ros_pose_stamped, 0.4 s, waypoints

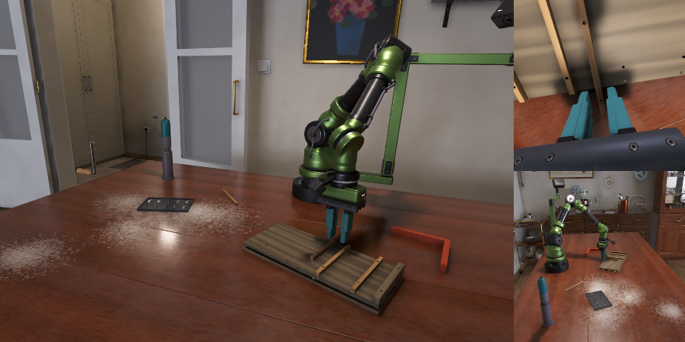R 345 97 36, 1 2 -100, -37 -93 -2, 24. Camera 1030 119 371, -91 -30 -27, -32 95 3
pose: {position: {x: 0.3450, y: 0.0970, z: 0.0364}, orientation: {x: -0.982, y: 0.187, z: 0.000, w: 0.012}}
gripper: {position: 0.0237}

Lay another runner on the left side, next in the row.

pose: {position: {x: 0.3950, y: 0.0752, z: 0.0283}, orientation: {x: -0.982, y: 0.191, z: 0.005, w: -0.006}}
